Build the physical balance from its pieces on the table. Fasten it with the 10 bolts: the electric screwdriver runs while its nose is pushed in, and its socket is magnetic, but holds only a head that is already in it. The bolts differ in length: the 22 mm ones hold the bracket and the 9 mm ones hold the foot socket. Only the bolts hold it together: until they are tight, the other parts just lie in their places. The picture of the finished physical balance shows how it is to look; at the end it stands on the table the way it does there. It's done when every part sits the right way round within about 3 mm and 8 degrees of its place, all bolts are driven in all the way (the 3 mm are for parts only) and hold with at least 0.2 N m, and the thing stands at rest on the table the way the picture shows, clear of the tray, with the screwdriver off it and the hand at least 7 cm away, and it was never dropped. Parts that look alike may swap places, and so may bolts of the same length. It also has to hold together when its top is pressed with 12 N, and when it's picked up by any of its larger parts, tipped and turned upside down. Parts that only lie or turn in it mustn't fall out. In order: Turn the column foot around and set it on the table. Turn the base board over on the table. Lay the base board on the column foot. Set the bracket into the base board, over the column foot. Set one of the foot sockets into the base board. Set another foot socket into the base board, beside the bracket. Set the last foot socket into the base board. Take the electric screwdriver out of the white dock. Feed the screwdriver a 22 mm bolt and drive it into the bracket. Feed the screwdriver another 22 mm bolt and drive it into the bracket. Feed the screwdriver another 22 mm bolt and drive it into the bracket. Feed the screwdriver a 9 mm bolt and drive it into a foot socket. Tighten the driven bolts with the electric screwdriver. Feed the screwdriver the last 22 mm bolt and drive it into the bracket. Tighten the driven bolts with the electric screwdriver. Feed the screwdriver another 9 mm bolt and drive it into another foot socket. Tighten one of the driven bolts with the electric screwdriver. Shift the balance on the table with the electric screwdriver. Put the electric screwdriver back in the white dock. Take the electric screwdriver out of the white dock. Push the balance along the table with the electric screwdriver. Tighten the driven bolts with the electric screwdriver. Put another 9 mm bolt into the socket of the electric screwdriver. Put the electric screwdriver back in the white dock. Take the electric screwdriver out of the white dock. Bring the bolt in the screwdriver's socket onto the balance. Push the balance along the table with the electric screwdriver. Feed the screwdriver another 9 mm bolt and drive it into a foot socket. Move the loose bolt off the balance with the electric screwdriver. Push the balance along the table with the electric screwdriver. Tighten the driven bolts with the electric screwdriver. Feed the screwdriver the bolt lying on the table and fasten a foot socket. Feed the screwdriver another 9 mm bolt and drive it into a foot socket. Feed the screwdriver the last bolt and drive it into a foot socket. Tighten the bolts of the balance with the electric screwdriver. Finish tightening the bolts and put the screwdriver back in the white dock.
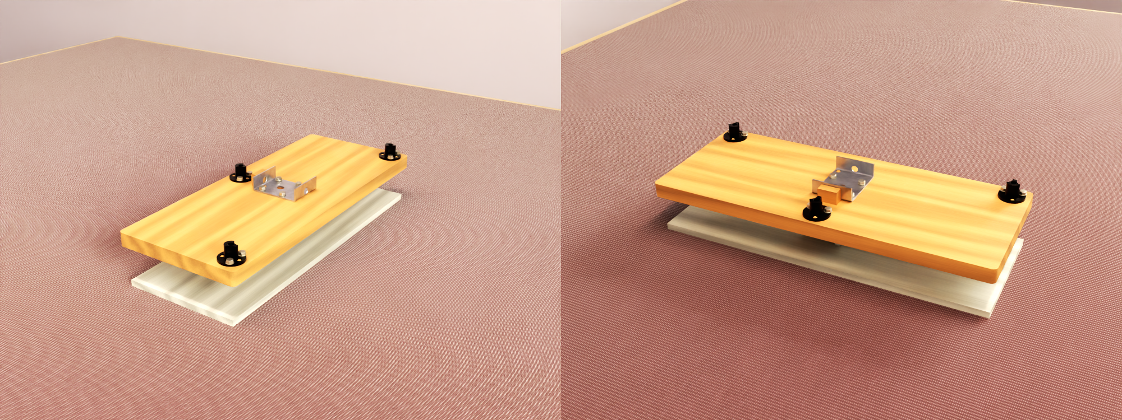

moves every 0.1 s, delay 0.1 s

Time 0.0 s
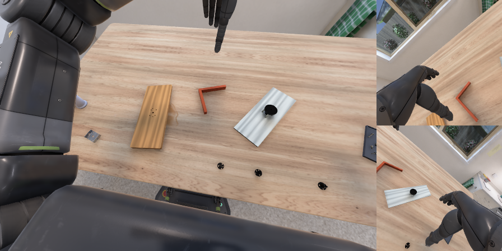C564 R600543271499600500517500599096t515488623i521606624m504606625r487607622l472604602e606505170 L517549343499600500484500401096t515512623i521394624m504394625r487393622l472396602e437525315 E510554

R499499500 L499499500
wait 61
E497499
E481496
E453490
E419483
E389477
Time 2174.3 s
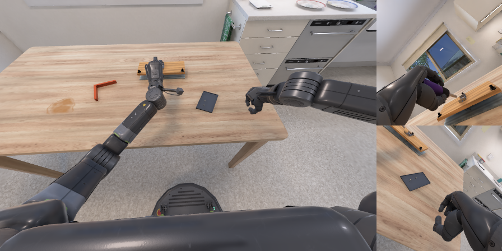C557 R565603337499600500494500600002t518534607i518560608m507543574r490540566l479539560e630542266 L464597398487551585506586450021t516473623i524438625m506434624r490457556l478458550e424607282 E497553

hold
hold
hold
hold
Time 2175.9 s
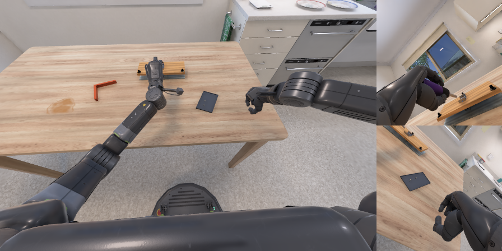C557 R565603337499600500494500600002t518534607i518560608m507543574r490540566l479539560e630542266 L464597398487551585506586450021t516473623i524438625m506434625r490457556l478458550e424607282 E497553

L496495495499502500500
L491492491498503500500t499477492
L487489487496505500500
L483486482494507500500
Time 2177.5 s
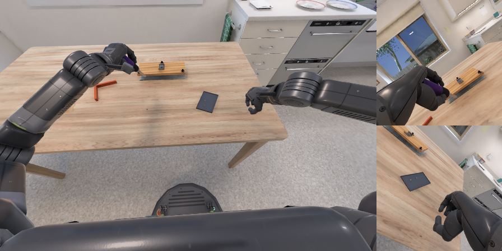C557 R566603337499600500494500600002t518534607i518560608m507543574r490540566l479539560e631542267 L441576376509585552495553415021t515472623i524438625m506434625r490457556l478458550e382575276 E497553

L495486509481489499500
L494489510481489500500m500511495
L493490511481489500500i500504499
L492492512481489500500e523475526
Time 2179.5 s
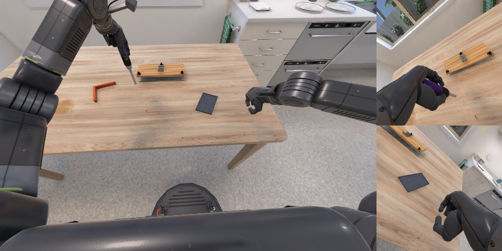C557 R567602342500600500494500600002t518534607i518560608m507543574r490540566l479539560e633542272 L437570389502600498527497404021t515471623i524438625m505433624r490457556l478458550e407555306 E497553

B547474500
B553471501
B554471501
B553472500
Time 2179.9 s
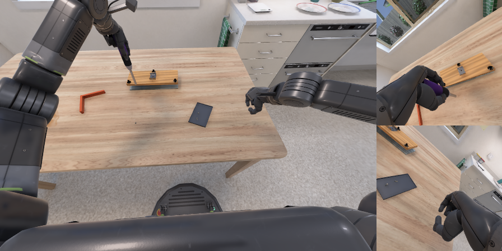C558 R565605346499600500493500600002t518534607i518560608m507543574r490540566l479539560e631544276 L434573392502600497528497404021t515471623i524438625m505433624r490457556l478458550e404557307 E497553

B549474500
B543477500
B533482501
B522489500
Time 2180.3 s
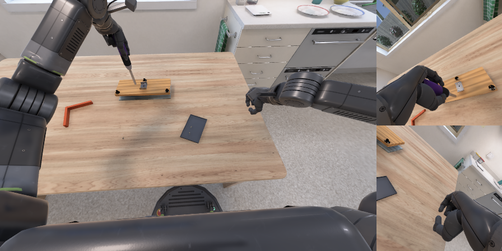C558 R568605338499600499494501600002t518534607i518560608m507543574r490540566l479539560e632544265 L437573386502600497527497404021t515471623i524438625m505433624r490457556l478458550e405557298 E497553

B509495500
hold
Li499504498
hold
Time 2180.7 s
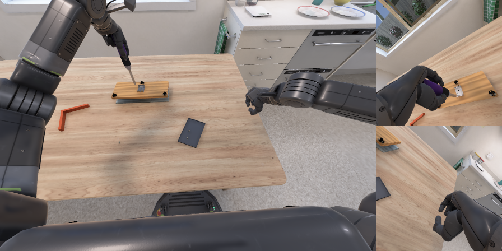C557 R565601335499600500494500600002t518534607i518560608m507543574r490540566l479539560e631541264 L434569381502600497527497404021t515471623i524438625m505433624r490457556l478458550e403553297 E497553

hold
Li499504499
hold
hold
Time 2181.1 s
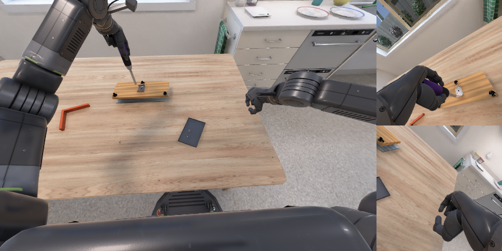C557 R566602336499600499494501600002t518534607i518560608m507543574r490540566l479539560e631541265 L435570383502600497527497404021t515471623i524438624m505433624r490457556l478458550e404553298 E497553

hold
hold
hold
hold
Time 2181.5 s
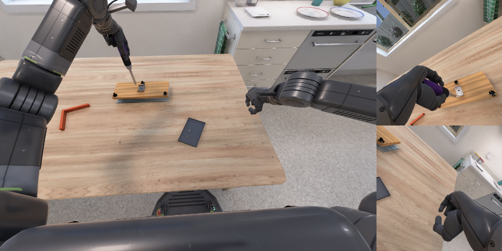C557 R566601336499600500494500600002t518534607i518560608m507543574r490540566l479539560e631541265 L435569383502600497527497404021t515471623i524438624m505433624r490457556l478458550e404553299 E497553

hold
hold
hold
hold
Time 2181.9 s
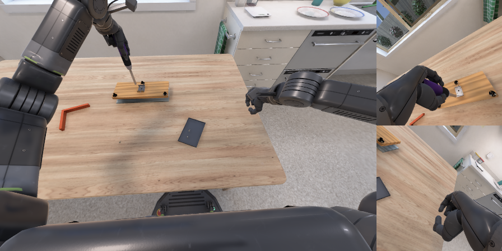C557 R566601336499600500494500600002t518534607i518560608m507543574r490540566l479539560e631541265 L435569383502600497527497404021t515471623i524438624m505433624r490457556l478458550e404553298 E497553

hold
hold
hold
hold
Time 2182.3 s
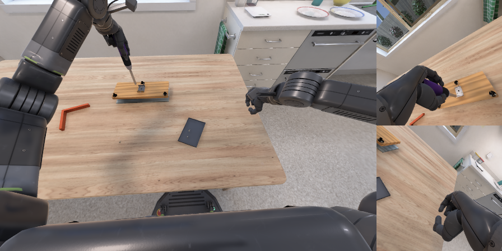C557 R566601336499600500494500600002t518534607i518560608m507543574r490540566l479539560e631541265 L435569383502600497527497404021t515471623i524438624m505433624r490457556l478458550e404553298 E497553

Lm501513495
hold
hold
hold
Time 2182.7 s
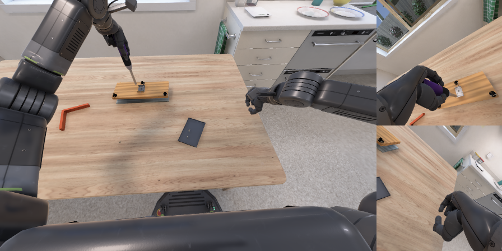C557 R566601336499600500494500600002t518534607i518560608m507543574r490540566l479539560e631541265 L435569383502600497527497404021t516472623i524438625m507433624r490457556l478458550e404553298 E497553

hold
hold
hold
hold
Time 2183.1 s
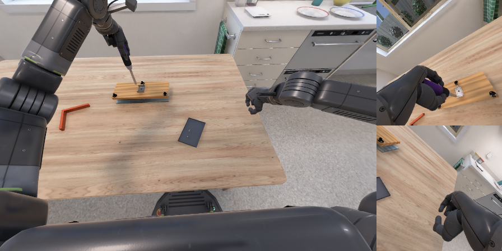C557 R566601336499600500494500600002t518534607i518560608m507543574r490540566l479539560e631541265 L435569383502600497527497404021t516472623i524438625m507433624r490457556l478458550e404553298 E497553

hold
hold
hold
hold
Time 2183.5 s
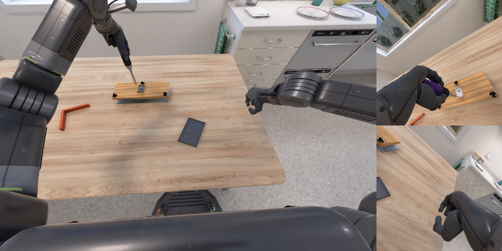C557 R566601336499600500494500600002t518534607i518560608m507543574r490540566l479539560e631541265 L435569383502600497527497404021t516472623i524438625m507433624r490457556l478458550e404553298 E497553

hold
hold
hold
Lm499513495
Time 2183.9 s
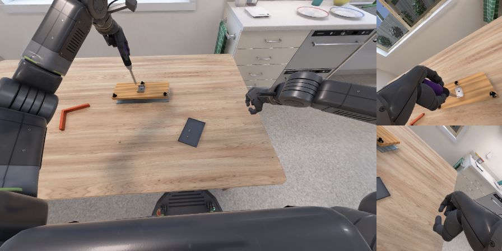C557 R566601336499600500494500600002t518534607i518560608m507543574r490540566l479539560e631541265 L435569383502600497527497404021t516472623i524438625m507433624r490457556l478458550e404553298 E497553

hold
hold
hold
hold
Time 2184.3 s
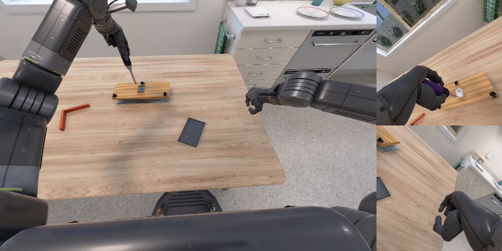C557 R566601336499600500494500600002t518534607i518560608m507543574r490540566l479539560e631541265 L435569383502600497527497404021t516471623i524438625m506433624r490457556l478458550e404553298 E497553

hold
hold
hold
hold
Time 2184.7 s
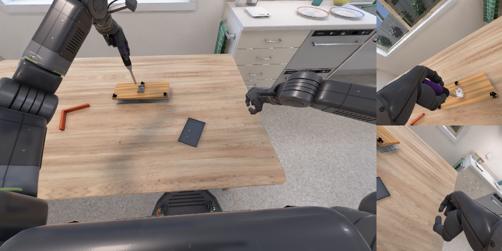C557 R566601336499600500494500600002t518534607i518560608m507543574r490540566l479539560e631541265 L435569383502600497527497404021t516471623i524438625m506433624r490457556l478458550e404553298 E497553

hold
hold
hold
hold
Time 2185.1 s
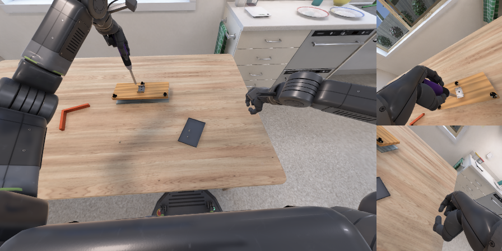C557 R566601336499600500494500600002t518534607i518560608m507543574r490540566l479539560e631541265 L435569383502600497527497404021t516471623i524438625m506433624r490457556l478458550e404553298 E497553

hold
L499500500
L498503501
L496509503500499500500
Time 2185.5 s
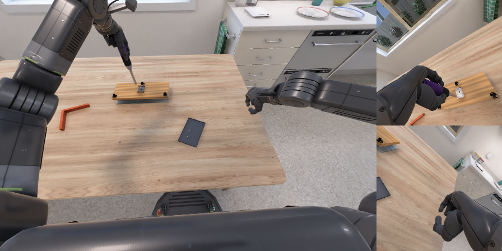C557 R566601336499600500494500600002t518534607i518560608m507543574r490540566l479539560e631541265 L435570383502600497527497404021t516471623i524438625m506433624r490457556l478458550e404554299 E497553

L494515506499499499500
L493519507499499499500
L494519507500499499500t501479493
L495515505
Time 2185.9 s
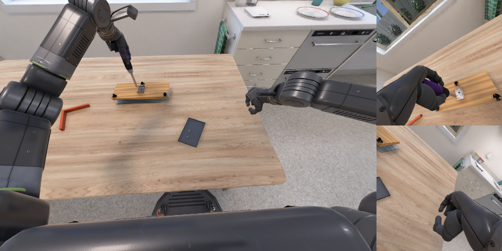C557 R566601336499600500494500600002t518534607i518560608m507543574r490540566l479539560e631541265 L433577386503600496528495404021t516471623i524438625m506433624r490457556l478458550e405556299 E497553

L497508502
L499503500
hold
hold
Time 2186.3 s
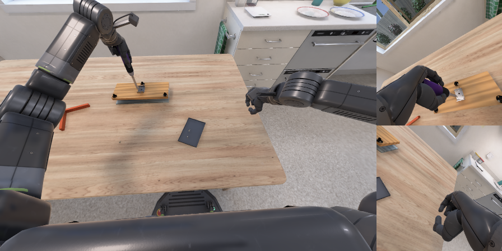C557 R566601336499600500494500600002t518534607i518560608m507543574r490540566l479539560e631541265 L432581387503600496529496404021t516471623i524438625m506433624r490457556l478458550e405558298 E497553

hold
hold
hold
hold
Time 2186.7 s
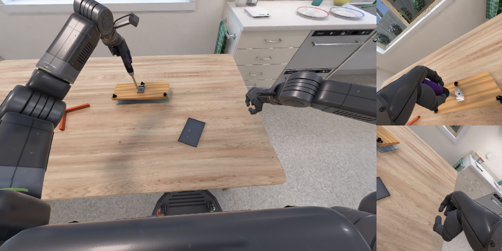C557 R566601336499600500494500600002t518534607i518560608m507543574r490540566l479539560e631541265 L432581387503600496529496404021t516471623i524438625m506433624r490457556l478458550e405558298 E497553

hold
hold
hold
hold
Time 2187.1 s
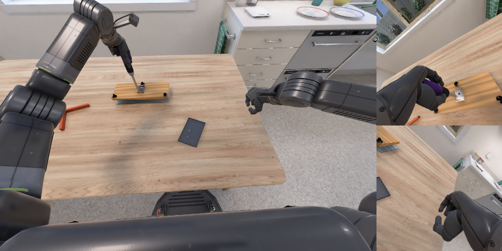C557 R566601336499600500494500600002t518534607i518560608m507543574r490540566l479539560e631541265 L432581387503600496529496404021t516471623i524438625m506433624r490457556l478458550e405558298 E497553

Lm499513494
hold
hold
hold
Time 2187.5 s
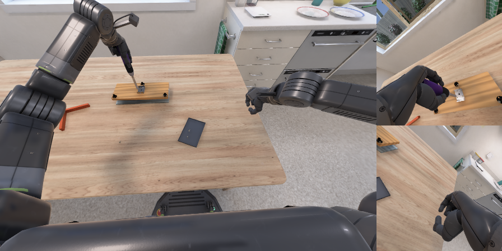C557 R566601336499600500494500600002t518534607i518560608m507543574r490540566l479539560e631541265 L432581387503600496529496404021t516471623i524438625m505433624r490457556l478458550e405558298 E497553

hold
hold
hold
hold
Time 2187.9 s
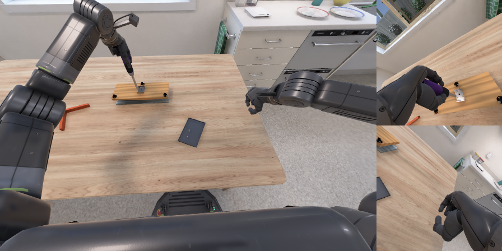C557 R566601336499600500494500600002t518534607i518560608m507543574r490540566l479539560e631541265 L432581387503600496529496404021t516471623i524438625m505433624r490457556l478458550e405558298 E497553

hold
hold
hold
hold
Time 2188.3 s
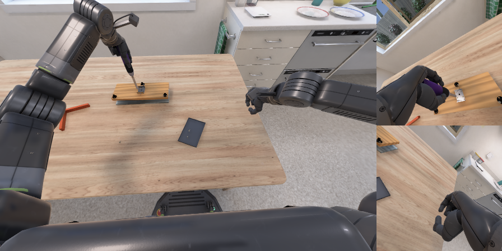C557 R566601336499600500494500600002t518534607i518560608m507543574r490540566l479539560e631541265 L432581387503600496529496404021t516471623i524438625m505433624r490457556l478458550e405558298 E497553

hold
hold
hold
hold
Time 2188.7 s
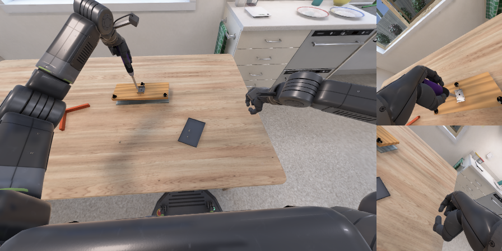C557 R566601336499600500494500600002t518534607i518560608m507543574r490540566l479539560e631541265 L432581387503600496529496404021t516471623i524438625m505433624r490457556l478458550e405558298 E497553

hold
hold
hold
hold
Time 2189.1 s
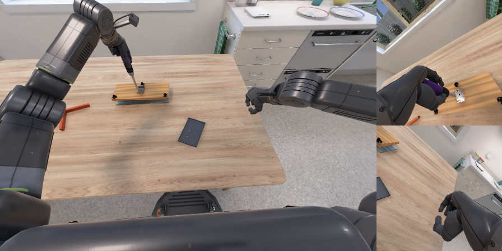C557 R566601336499600500494500600002t518534607i518560608m507543574r490540566l479539560e631541265 L432581387503600496529496404021t516471623i524438625m505433624r490457556l478458550e405558298 E497553

Lt500479493
hold
hold
L499498498
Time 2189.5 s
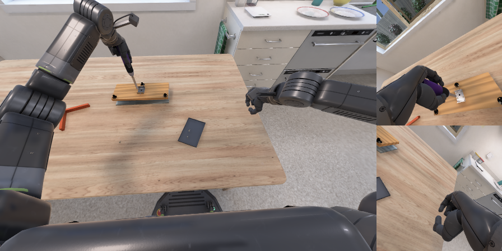C557 R566601336499600500494500600002t518534607i518560608m507543574r490540566l479539560e631541265 L432581387503600496529496404020t516471623i524438625m505433624r490457556l478458550e405558298 E497553

L499499496
L498500494
L498503493
L499504495
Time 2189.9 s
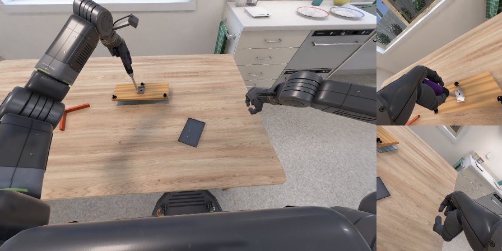C557 R566601336499600500494500600002t518534607i518560608m507543574r490540566l479539560e631541265 L432582386503600496529496404020t516471623i524438625m505433624r490457556l478458550e404559298 E497553

L499505497
L500504498
L499503498
L499502499
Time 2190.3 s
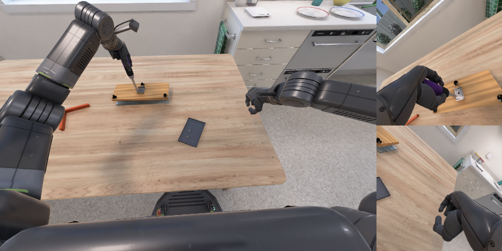C557 R566601336499600500494500600002t518534607i518560608m507543574r490540566l479539560e631541265 L432584385503600497529496404020t516471623i524438625m505433624r490457556l478458550e403561297 E497553

L499502499
L500503499
Lm501513495
L499502499
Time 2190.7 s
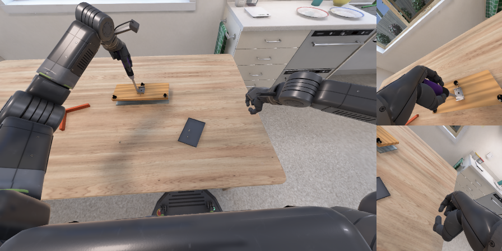C557 R566601336499600500494500600002t518534607i518560608m507543574r490540566l479539560e631541266 L432584386503600497529496404020t516471623i524438624m505433624r490457556l478458550e403561297 E497553

L499501499499500500500
Lt499479492
hold
hold
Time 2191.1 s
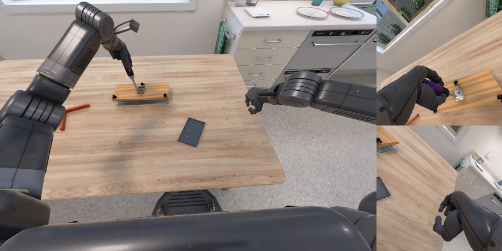C557 R566601336499600500494500600002t518534607i518560608m507543574r490540566l479539560e631541266 L432584386503600496529495404021t516471623i524438624m507433624r490457556l478458550e403561297 E497553

L499499498
L499495498t500479493
L499491498
L499487499
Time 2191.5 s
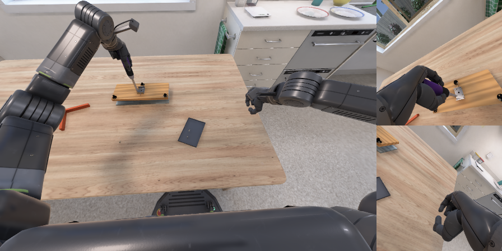C557 R566601336499600500494500600002t518534607i518560608m507543574r490540566l479539560e631541266 L432584385503600496529495404021t515471623i524438625m507433624r490457556l478458550e403561297 E497553

L500488499
hold
hold
L499498499
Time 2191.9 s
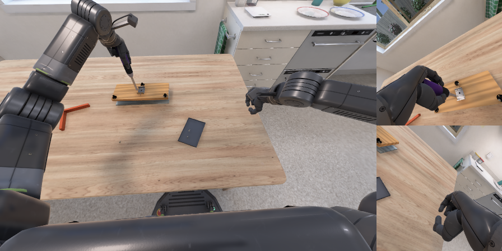C557 R566601336499600500494500600002t518534607i518560608m507543574r490540566l479539560e631541265 L432581385503600496529495404021t515471623i524438625m507433624r490457556l478458550e403559297 E497553

hold
hold
hold
hold
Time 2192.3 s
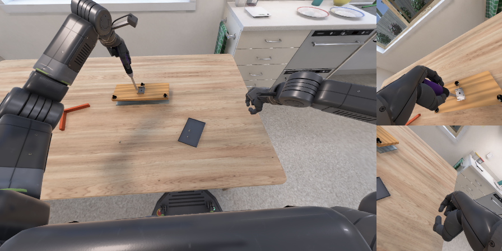C557 R566601336499600500494500600002t518534607i518560608m507543574r490540566l479539560e631541265 L432581385503600496529495404021t515471623i524438625m507433624r490457556l478458550e403559297 E497553

hold
hold
hold
hold
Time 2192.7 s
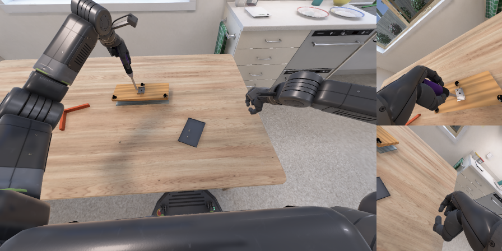C557 R566601336499600500494500600002t518534607i518560608m507543574r490540566l479539560e631541265 L432581385503600496529495404021t515471623i524438625m507433624r490457556l478458550e403559297 E497553

hold
Lt501479492
hold
hold
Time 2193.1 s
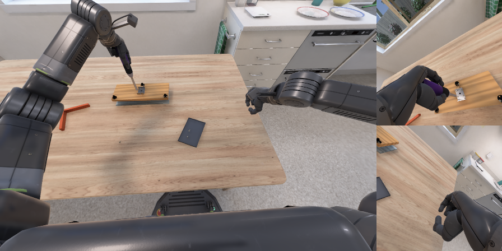C557 R566601336499600500494500600002t518534607i518560608m507543574r490540566l479539560e631541265 L432581385503600496529495404021t516471623i524438625m507433624r490457556l478458550e403559297 E497553

hold
Li499504499
hold
Lt500479493
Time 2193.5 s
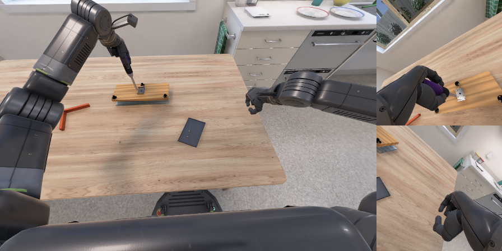C557 R566601336499600500494500600002t518534607i518560608m507543574r490540566l479539560e631541265 L432581385503600496529495404021t516471623i524438625m507433624r490457556l478458550e403559297 E497553

hold
hold
hold
hold
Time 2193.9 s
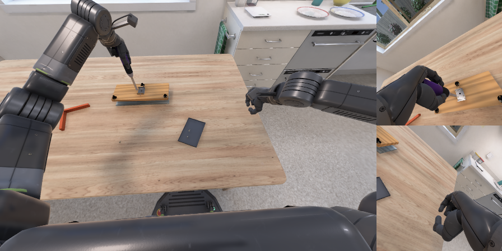C557 R566601336499600500494500600002t518534607i518560608m507543574r490540566l479539560e631541265 L432581385503600496529495404021t516471623i524438625m507433624r490457556l478458550e403559297 E497553

hold
hold
hold
hold
